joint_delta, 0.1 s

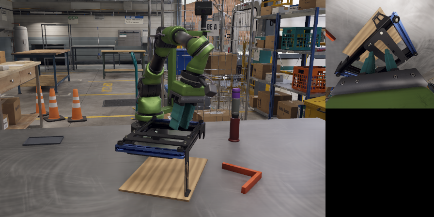R joints 33 42 -5 59 -43 106 123, 383 -334 188, -24 -9 -97, -20 -97 14, 30. Camera 859 -1052 431, -58 78 -22, 80 60 0

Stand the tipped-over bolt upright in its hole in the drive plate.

R501498492501536482586500
